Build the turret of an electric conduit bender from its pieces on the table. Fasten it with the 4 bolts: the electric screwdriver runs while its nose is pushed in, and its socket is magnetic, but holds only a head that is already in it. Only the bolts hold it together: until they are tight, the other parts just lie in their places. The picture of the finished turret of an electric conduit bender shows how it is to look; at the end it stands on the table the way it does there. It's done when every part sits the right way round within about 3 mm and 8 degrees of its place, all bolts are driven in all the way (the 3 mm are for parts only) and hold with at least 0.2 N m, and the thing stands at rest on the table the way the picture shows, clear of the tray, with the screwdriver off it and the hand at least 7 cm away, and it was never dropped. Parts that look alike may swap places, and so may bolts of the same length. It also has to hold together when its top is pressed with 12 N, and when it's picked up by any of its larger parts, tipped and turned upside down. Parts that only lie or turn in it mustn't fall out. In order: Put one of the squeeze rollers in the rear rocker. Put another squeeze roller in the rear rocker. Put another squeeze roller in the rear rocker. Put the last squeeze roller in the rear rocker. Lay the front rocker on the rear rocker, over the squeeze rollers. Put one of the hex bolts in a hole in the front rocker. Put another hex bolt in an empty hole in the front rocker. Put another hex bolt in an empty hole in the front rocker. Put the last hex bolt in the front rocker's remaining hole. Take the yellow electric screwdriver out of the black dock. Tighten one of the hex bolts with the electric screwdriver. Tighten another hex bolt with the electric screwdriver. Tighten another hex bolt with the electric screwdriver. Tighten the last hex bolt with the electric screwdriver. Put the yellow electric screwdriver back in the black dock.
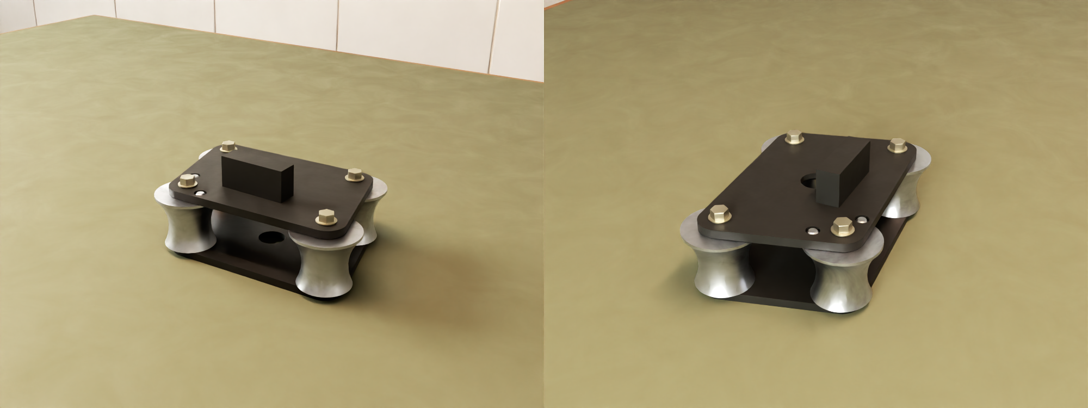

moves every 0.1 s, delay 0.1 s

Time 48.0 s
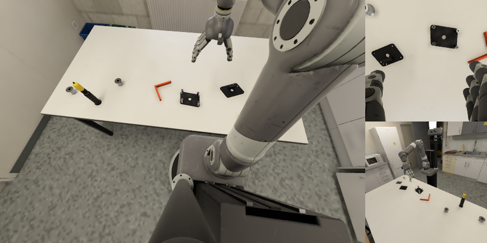C568 R540619385498600499401498513152t500408676i530590678m500590678r470590678e546526289 E507568

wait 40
Ri500502499r500502499
Ri500509496r500509496
Ri500517491r500517491
Ri500523488r500523488
Ri500520488r500520488
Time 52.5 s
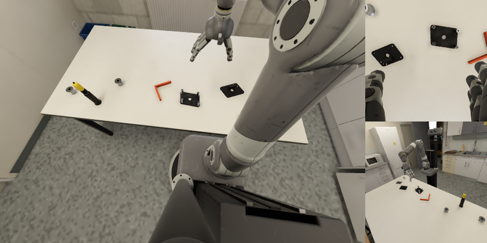C568 R540619385498600499401498513152t500408676i530602673m500590678r470602673e546526289 E507568

Ri500516489r500516489
Ri500506495r500506495
Ri500505496r500505496
Ri500505496r500505496
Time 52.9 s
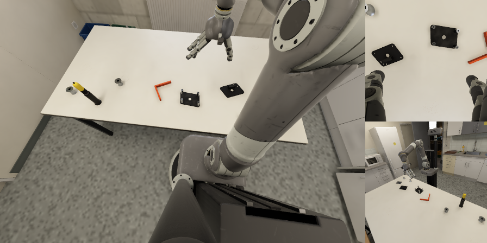C568 R540619385498600499401498513152t500407676i530618663m500590678r470618663e546526289 E507568

hold
Ri500505496r500505496
hold
hold
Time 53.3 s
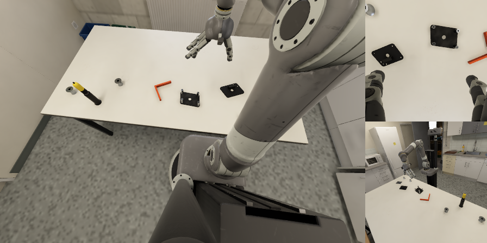C568 R540619385498600499401498513152t500407676i530623659m500590678r470623659e546526289 E507568

hold
hold
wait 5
R499500500 B500500503
R496500500500499500500 B500500510
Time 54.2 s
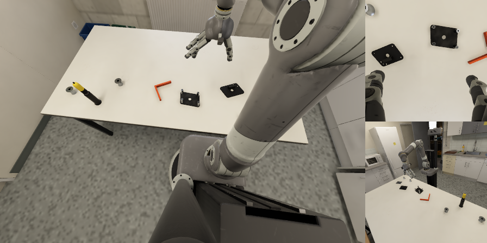C568 R540619385498600499401498513152t500407676i530625657m500590678r470625657e546526289 E507568

R490500500500498500500 B500500519
R485500499500497500500 B500500527
R483500499500497500500 B500500534
R484500499500497500500 B500500540
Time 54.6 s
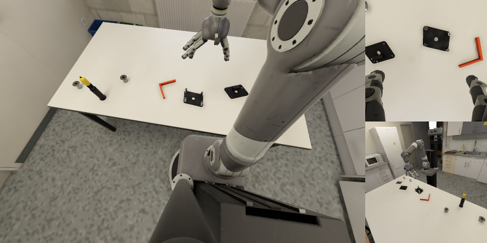C568 R535619384498600499400498510152t500407676i530625657m500590678r470625657e546526289 E507568

R485500498500497500500 B500500547
R485499498500497500500 B500500554
R485499498500497500500 B500500559
R487500499500497500500 B500500564
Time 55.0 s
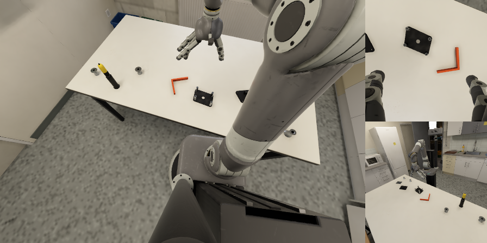C568 R528619384498600499400498505152t500407676i530625657m500590678r470625657e545526289 E507568

R489500499500497500500 B500500568
R489500498500497500500 B500500573
R490500498 B500500576
R492500499501499500500 B500500578
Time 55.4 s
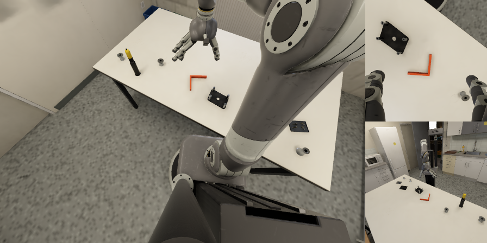C568 R523619383498600498400498501152t500407676i530625657m500590678r470625657e545526290 E507568

R494499499501498500500 B500500581
R495499499 B500500582
R496500499 B500500582
B500500580
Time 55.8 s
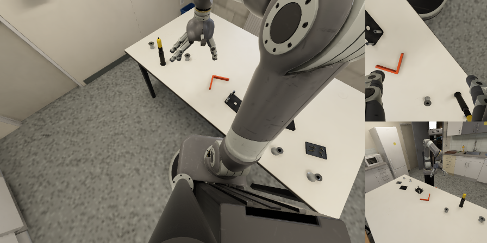C568 R521619383498600499400498499152t500407676i530625657m500590678r470625657e544526290 E507568

R501500500 B500500579
R502499500 B500500578
R503500500 B500500576
R505500500500501500500 B500500572
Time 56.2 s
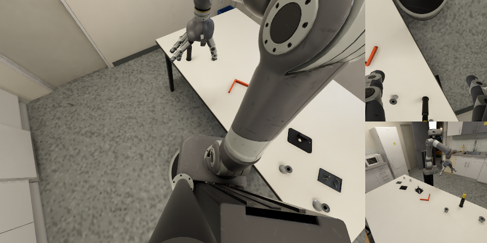C568 R521619383498600499400498499152t500407676i530625657m500590678r470625657e544526290 E507568

R507500501 B500500567
R509500502500502500500 B500500562
R510500501500502500500 B500500557
R511500501500502500500 B500500551
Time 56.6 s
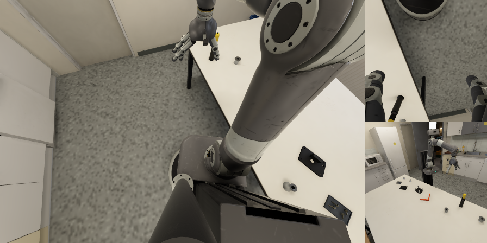C568 R524619383498600499400498501152t500407676i530625657m500590678r470625657e544526290 E507568

R513499502500503500500 B500500545
R514500502500503500500 B500500538
R514500501500503500500 B500500530
R515500501500503500500 B500500523
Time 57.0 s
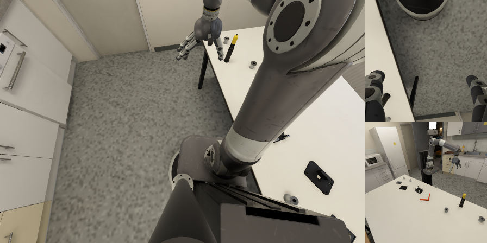C568 R530619384499600499400499505152t500407676i530625657m500590678r470625657e545526289 E507568

R516500501500503501500 B500500516
R516500501500503501500 B500500508
R516500501500503500500 B503500503
R512500501500503500500 B511500504
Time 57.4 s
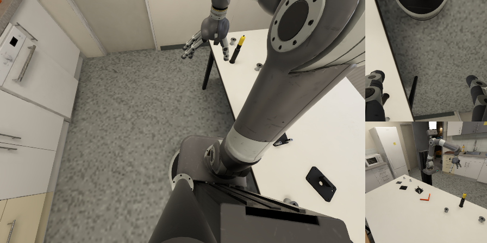C568 R536619385498600499401498510152t500407676i530625657m500590678r470625657e546526289 E507568

B521500508
R498501501 B532500513
R493501500500498499500 B541501518
R491501501 B549501521
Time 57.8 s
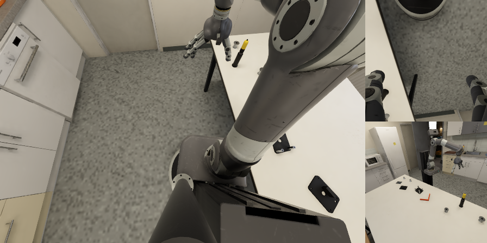C568 R538619385498600500401498512152t500407676i530625657m500590678r470625657e546526287 E507568

R492500500499498500500 B555501522
R495500500 B561501525
R495501501500499500500 B564502528
R494500500500499500500 B566502529
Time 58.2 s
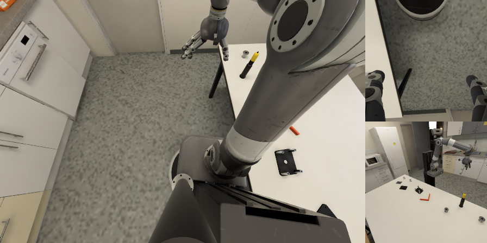C568 R535619384498600499400498509152t500407676i530625657m500590678r470625657e545526286 E507568

B565502527
B563502526
R502500500 B559501524
R503500500 B553501521
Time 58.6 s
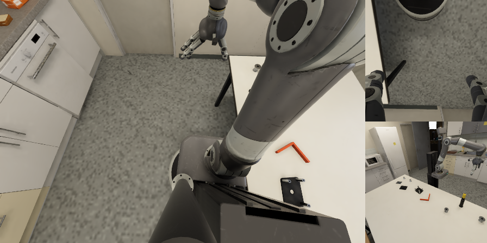C568 R534619384498600499400498508152t500407676i530625657m500590678r470625657e545526286 E507568

R504499500500501500500 B546501520
R503499499 B538501517
R505499499501501500500 B529501512
R508499499501502500500 B518500507
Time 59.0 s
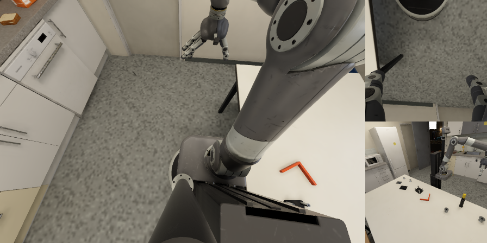C568 R535620384498600499400498509152t500407676i530625657m500590678r470625657e546526287 E507568

R510499499500502500500 B508500502
R511499499500502500500 B501500497
R512500500500503500500 B499500488
R515500500500503500500 B499500479
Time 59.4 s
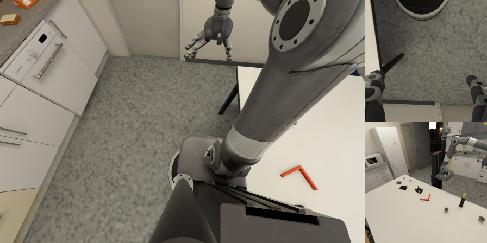C568 R540619385498600499401498513152t500407676i530625657m500590678r470625657e546526289 E507568

R518500501500504500500 B500500470
R519500500500504500500 B500500461
R520500499500504500500 B500500452
R519500499500504500500 B500500445
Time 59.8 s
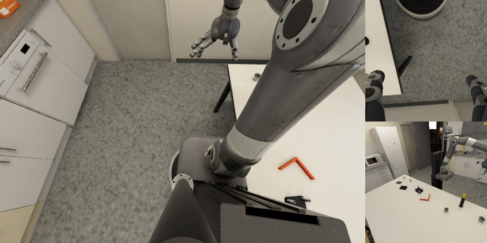C568 R548619385498600499402498519152t500407676i530625657m500590678r470625657e547526289 E507568

R518500499500503500500 B500500439
R516500499500503500500 B500500434
R514500499500503500500 B500500428
R511500499500502500500 B500500425
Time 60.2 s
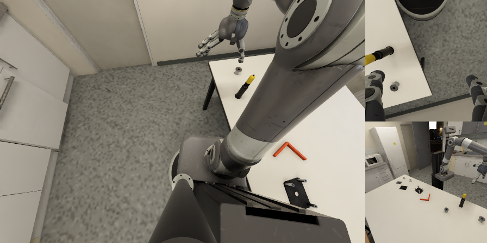C568 R555619384498600499403498524152t500407676i530625657m500590678r470625657e548526289 E507568

R510500499501502500500 B500500422
R507499499 B500500421
R505499499500501500500 B500500420
R502500499 B500500422
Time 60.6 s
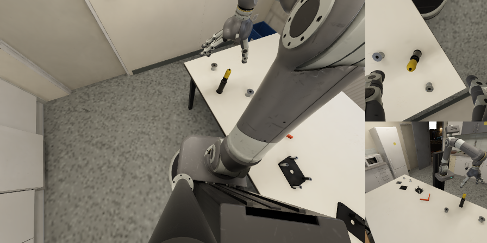C568 R559619384498600500403498526152t500407676i530625657m500590678r470625657e548526289 E507568

B500500423
R498500500 B500500426
R495500500500499500500 B500500430
R493500501 B500500435
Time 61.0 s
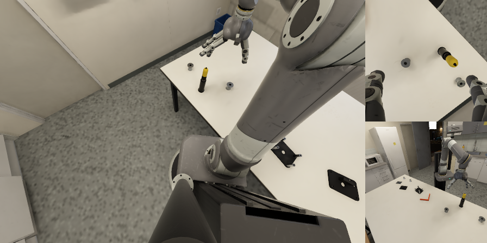C568 R558619384498600499403498526152t500407676i530625657m500590678r470625657e548526289 E507568

R491500501500498500500 B500500441
R488500501500497500500 B500500448
R486500501500497500500 B500500455
R484500501500497499500 B500500463
